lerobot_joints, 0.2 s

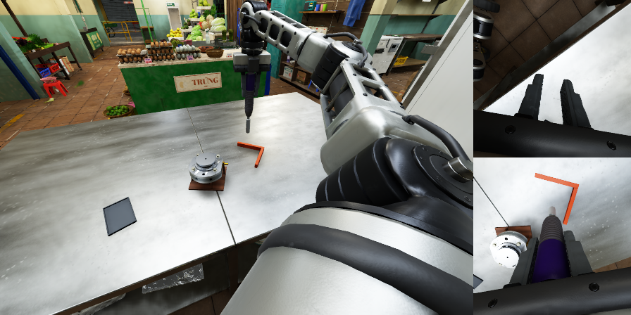R joints 109 67 -92 57 -92 107 33, 447 -557 285, 0 0 -100, -69 -73 0, 31. L joints 99 46 -99 99 -84 86 -28, 460 210 172, 0 0 -100, 98 18 0, 24. Torso joints 373. Base. Head -50 40. Camera 95 -66 496, 49 -59 -64, -77 -64 0
{"right_j1.pos": 109.3, "right_j2.pos": 66.9, "right_j3.pos": -92.5, "right_j4.pos": 57.3, "right_j5.pos": -92.2, "right_j6.pos": 106.9, "right_j7.pos": 33.3, "right_grip.pos": 29, "left_j1.pos": 99.0, "left_j2.pos": 46.4, "left_j3.pos": -99.5, "left_j4.pos": 99.1, "left_j5.pos": -84.4, "left_j6.pos": 86.3, "left_j7.pos": -27.6, "left_grip.pos": 22, "t1.pos": 373.0, "forward.pos": 0.0, "left.pos": 0.0, "turn_left.pos": 0.0, "pan.pos": -50.0, "tilt.pos": 40.0}

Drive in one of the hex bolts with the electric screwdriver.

{"right_j1.pos": 108.3, "right_j2.pos": 65.0, "right_j3.pos": -91.6, "right_j4.pos": 61.7, "right_j5.pos": -90.5, "right_j6.pos": 106.8, "right_j7.pos": 33.4, "right_grip.pos": 19, "left_j1.pos": 99.0, "left_j2.pos": 46.4, "left_j3.pos": -99.5, "left_j4.pos": 99.1, "left_j5.pos": -84.4, "left_j6.pos": 86.3, "left_j7.pos": -27.7, "left_grip.pos": 22, "t1.pos": 373.1, "forward.pos": 0.0, "left.pos": 0.0, "turn_left.pos": 0.0, "pan.pos": -49.9, "tilt.pos": 40.0}
